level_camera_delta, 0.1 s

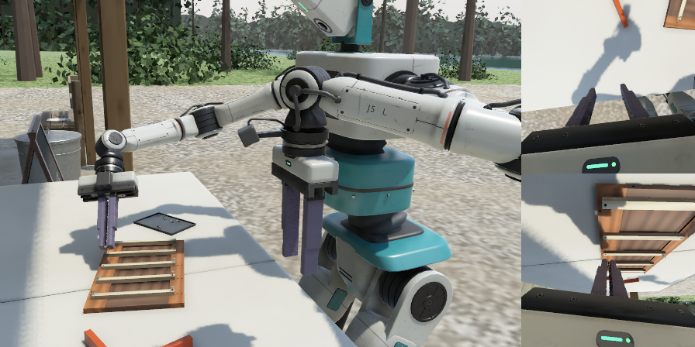R -332 435 994, 13 72 -69, 99 -11 7, 6. L 67 319 690, 0 100 0, -37 0 93, 56. Base. Camera 1257, 1 26 97, 100 -2 0

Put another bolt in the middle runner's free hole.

R496510491497493510494 L500500500
